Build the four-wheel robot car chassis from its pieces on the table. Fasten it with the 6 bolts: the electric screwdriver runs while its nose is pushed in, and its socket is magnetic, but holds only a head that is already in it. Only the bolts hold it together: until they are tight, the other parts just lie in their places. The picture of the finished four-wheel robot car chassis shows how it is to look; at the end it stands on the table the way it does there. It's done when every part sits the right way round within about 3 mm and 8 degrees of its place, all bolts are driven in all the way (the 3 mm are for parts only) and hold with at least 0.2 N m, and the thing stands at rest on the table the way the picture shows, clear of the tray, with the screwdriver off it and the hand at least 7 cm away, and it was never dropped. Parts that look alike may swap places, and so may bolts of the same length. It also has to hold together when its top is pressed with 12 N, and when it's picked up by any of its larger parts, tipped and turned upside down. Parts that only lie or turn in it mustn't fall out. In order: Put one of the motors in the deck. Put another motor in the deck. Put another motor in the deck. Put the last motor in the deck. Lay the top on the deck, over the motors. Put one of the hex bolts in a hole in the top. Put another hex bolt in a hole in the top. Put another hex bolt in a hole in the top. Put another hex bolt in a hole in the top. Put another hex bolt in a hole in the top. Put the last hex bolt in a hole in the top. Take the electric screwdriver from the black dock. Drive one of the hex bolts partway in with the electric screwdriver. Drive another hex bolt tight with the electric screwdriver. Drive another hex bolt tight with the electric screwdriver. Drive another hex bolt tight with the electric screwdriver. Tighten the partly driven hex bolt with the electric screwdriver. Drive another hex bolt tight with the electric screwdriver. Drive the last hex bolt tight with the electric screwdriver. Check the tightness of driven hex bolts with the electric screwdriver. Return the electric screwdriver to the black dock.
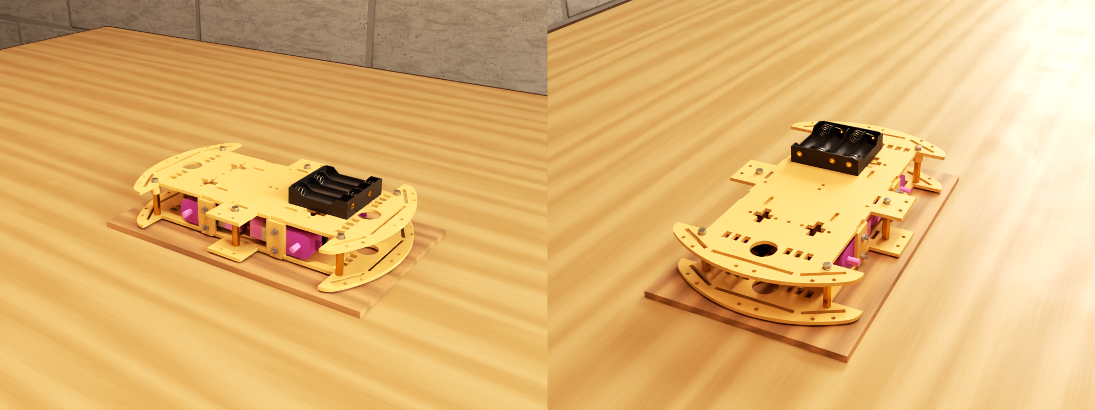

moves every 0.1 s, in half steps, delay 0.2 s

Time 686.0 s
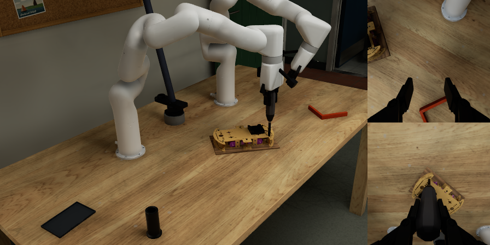C526 R578653605502600501429502429033e471574598 L614660678456589510523500597060e546567703

hold
hold
hold
Re503502510
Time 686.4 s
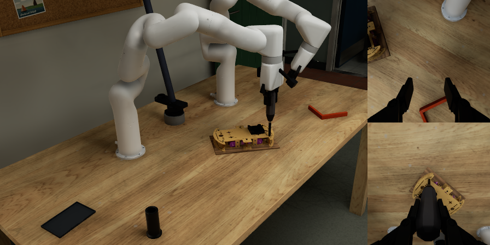C526 R577653605502600501429502429033e471574598 L614660678456589510523500597060e546567703

hold
hold
hold
R497514505
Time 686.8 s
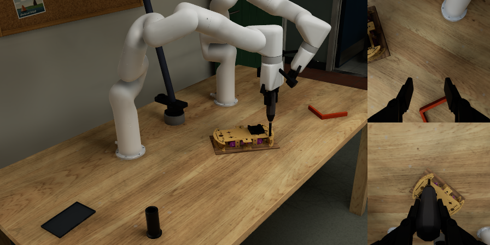C526 R577654604501600500429501430033e471575600 L614660678456589510523500597060e546567703

R493514498
hold
R495514509
R497514503
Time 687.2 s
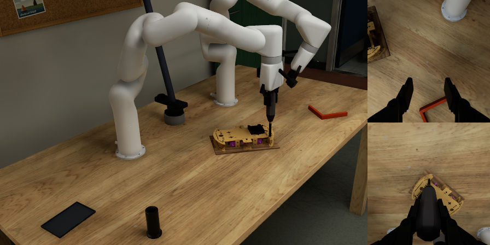C526 R577654604501600500429501429033e471574600 L614660678456589510523500597060e546567703

hold
hold
R496514501
R493516495
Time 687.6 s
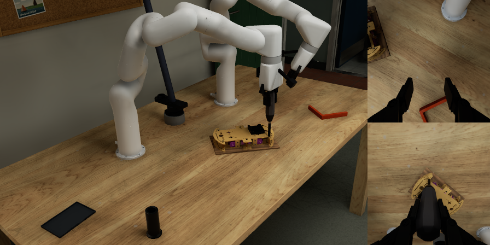C526 R576654604501600501429501429033e470574600 L614660678456589510523500597060e546567703

R496512498
R497514500
hold
R497514500
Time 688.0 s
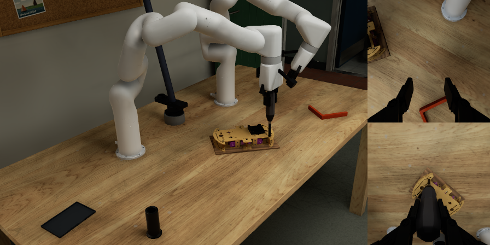C526 R577654605502600501430502429033e470574600 L614660678456589510523500597060e546567703

R496516501
hold
R494516502
hold
